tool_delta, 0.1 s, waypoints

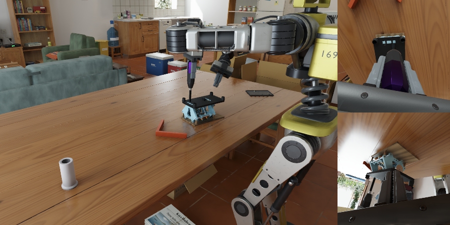R 254 393 1341, -36 68 -63, 92 39 -10, 2. L 105 297 1161, -1 100 0, -28 0 96, 32. Base. Camera 520, 0 38 92, 100 -1 0

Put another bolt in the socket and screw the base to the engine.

R476468540506489524498 L500500505499500500490 B500500500
